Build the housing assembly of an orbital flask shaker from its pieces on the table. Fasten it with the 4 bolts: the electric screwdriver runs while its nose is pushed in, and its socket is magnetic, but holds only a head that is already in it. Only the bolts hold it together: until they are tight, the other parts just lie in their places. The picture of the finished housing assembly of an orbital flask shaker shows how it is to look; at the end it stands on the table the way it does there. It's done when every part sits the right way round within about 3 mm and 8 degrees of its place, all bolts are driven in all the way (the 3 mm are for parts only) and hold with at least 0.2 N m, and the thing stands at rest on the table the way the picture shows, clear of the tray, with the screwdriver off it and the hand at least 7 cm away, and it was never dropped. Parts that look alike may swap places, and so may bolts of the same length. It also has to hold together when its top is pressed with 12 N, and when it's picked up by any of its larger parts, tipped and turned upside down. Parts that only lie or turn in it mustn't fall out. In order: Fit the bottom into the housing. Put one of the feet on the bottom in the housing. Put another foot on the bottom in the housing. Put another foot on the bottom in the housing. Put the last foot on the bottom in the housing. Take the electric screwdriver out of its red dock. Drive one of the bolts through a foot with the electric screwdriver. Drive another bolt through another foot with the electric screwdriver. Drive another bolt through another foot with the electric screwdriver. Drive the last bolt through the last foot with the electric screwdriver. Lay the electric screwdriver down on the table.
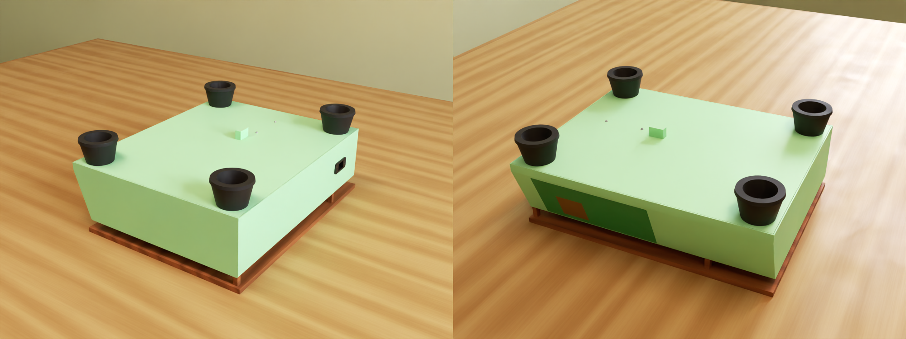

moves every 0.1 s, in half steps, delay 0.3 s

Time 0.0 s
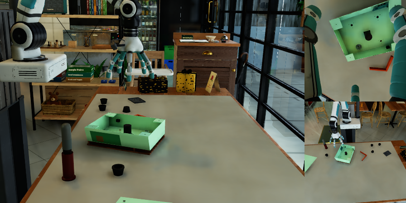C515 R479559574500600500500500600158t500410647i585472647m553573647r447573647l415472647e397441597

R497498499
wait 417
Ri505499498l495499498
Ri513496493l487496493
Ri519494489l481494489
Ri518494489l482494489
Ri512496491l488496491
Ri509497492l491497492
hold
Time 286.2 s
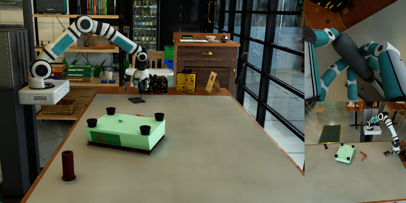C515 R485623793499594535508535407058t500445645i520496645m519520644r478517643l480495645e401518736

R471498492502474499500
R470498491502474499500
R470496491500476500500
R470496491500476500500
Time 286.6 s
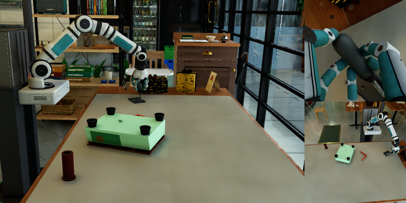C515 R479623792494594535521535409058t500445645i520496645m519520644r478517643l480495645e400516736

R470496491501476502500
R471498488501476502500
R472498487500476500500
R472496487500476500500
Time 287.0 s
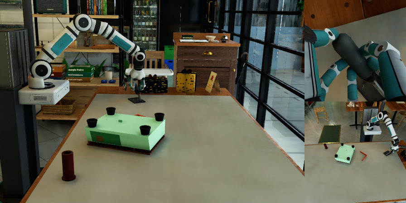C515 R473623790488594533538535414058t500445645i520496645m519520644r478518643l480495645e398514735

R474494486501476502500
R473496484501476502500
R475496483500476500500
R476496482500476500500
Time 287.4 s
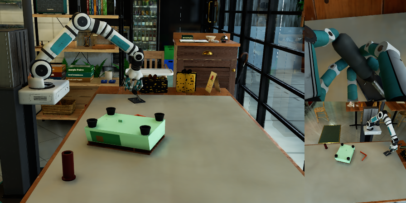C515 R467623787482594530553535423058t500445645i520496645m519520644r478518643l480495645e397513734

R478496481500476500500
R479496478500476500500
R478496476501476502500
R479498475501476502500
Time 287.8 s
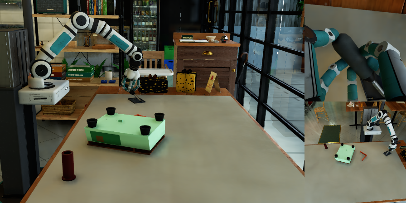C515 R462623783476594526568535436058t500445645i520496645m519520644r478518643l480495645e395512734

R482498476500476500500
R484498479500478500500
R487498480500480500500
R489498479500480500500
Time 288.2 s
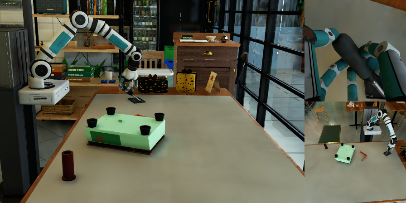C515 R458623778472593522577536448058t500445645i520496645m519520644r478518643l480495645e394511733

R489498476501478502500
R487496473501474502500
R489496472500474500500
R491496470500474500500
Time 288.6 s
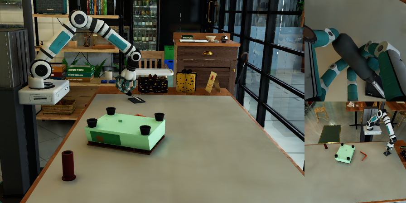C515 R455623774469593517585535461058t500445645i520496645m519520644r478518643l480495645e394510732

R492498469500472500500
R495498470500472500500
R498496471498476501500
R500496474499480503500
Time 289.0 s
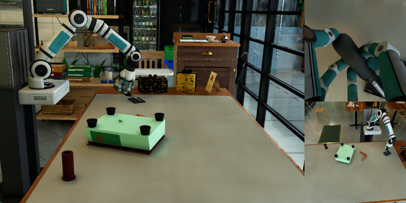C515 R453623767466594509592535482058t500445645i520496645m519520644r478518643l480495645e394510731

R501498483501486502500
R500498493500494500500
R501498497
hold
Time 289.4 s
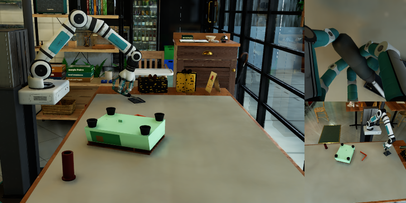C515 R453623762464593504593536495058t500445645i520496645m519520644r478518643l480495645e394510730

R503498501500502500500
R503498505500504500500
R504498507500504500500
R505498504
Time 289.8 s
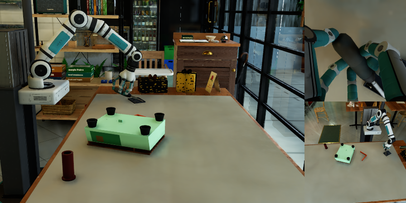C515 R454623761464593503593536496058t500445645i520496645m519520644r478517643l480495645e394510730

R503498498500498500500
R502498492496492500500
R501498487493488500500
R501500487492488498500
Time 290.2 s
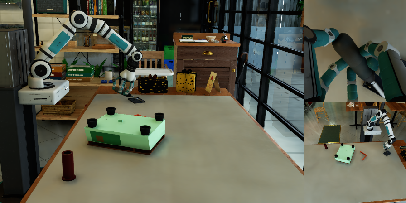C515 R454623762464593503593536494058t500445645i520496645m519520644r478517643l480495645e395511731

R501500487492488498500
R500500486492488498500
R502500489494492499500
R505500492497496499500
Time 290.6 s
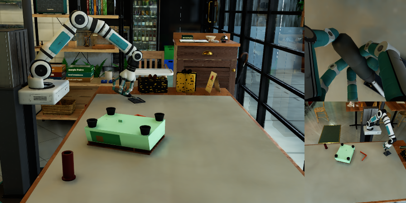C515 R454623760465593495594535500058t500445645i520496645m519520644r478517643l480495645e395511732

R505502492502498499500t499532491
R504504488507498496500t499532491
R503506482515496493500t499532491
R501508476522492490500
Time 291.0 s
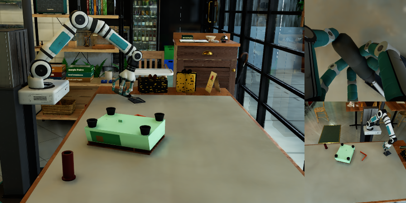C515 R454624758465593491593535504058t500445645i520495645m519520644r478517643l480495645e395511732

R503510472525490491500
R503510472526490493500
R505508475527492494500
R506506477528494496500
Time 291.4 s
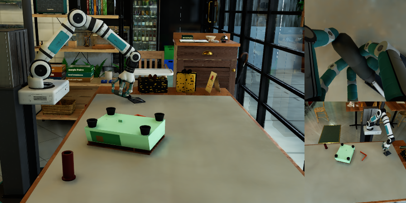C515 R453626755470595501595530513058t500444645i520495646m519520644r478517643l480494645e392508727

R508506478528496499500
R506506480527498502500
R505504482527498504500
R506502484527498504500l544490465
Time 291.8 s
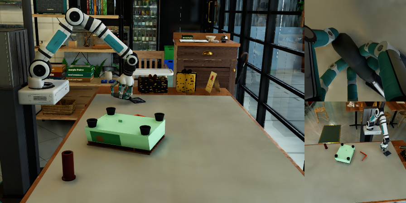C515 R454628750472594519594523525058t500444645i520495646m519520644r479517643l480494645e392507721

R507500486526500507500
R506500484526500507500
R504500488520500506500
R501498494
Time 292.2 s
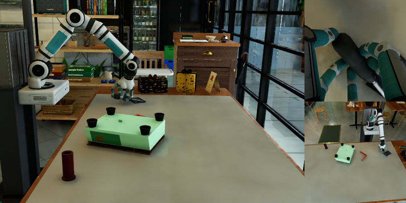C515 R454629747469588537593520532058t500444645i520495646m520519644r479517643l480494645e396509716

R496496498
R494496499i456497464
R494492502499502503500
R495484503499504506500
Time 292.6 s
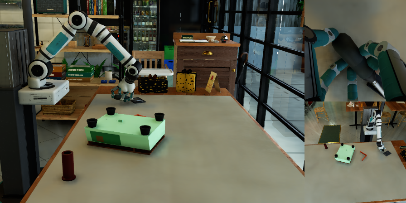C515 R454629746465582546592519535058t500445645i520495646m519520644r479517643l480494645e398511714

R495480503497506507500
R494480502497506507500
R488480500499504506500
R483480499500504504500
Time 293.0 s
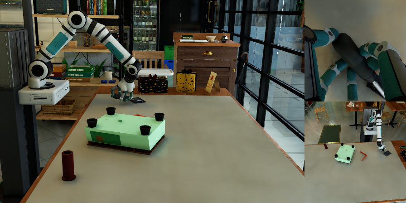C515 R454627746464581546592522533058t500445645i520495646m519520644r478517643l480494645e397510714

R477480498500504504500
R476480499500504504500
R481486500499504503500
R492492498
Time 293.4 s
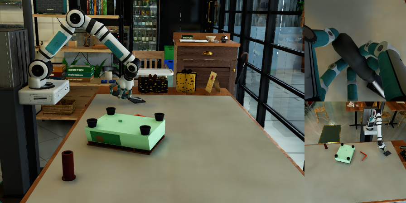C515 R451623747463580546592526529058t500445645i520495646m519520644r478517643l480494645e394508714

hold
hold
hold
hold
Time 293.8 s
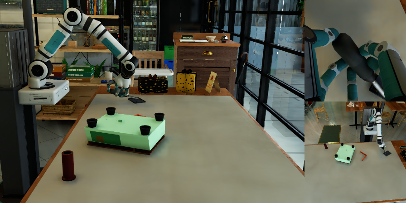C515 R448621747462580547592528527058t500445645i520495646m519520644r478517643l480494645e392506714

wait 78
R497494495502502499500
R495482477503514501500
R494472457507530503500
R488464437510546505500
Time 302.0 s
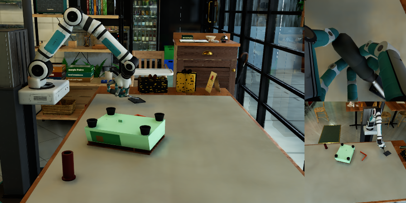C515 R448621747462580547592528527058t500445645i520495646m519520644r478517643l480494645e392506714

R484462423513558506500
R485464414514564507500
R490466411514566507500
R491466413516566506500
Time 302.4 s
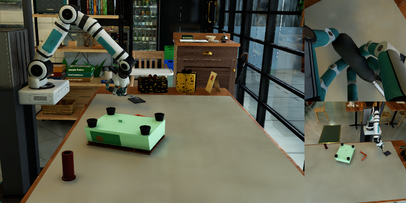C515 R447615737474576560595530503058t500445645i520495646m519520644r478517643l480494645e383501706

R491466416516566506500
R486470416518566505500
R484472413518566503500
R484470408518566503500
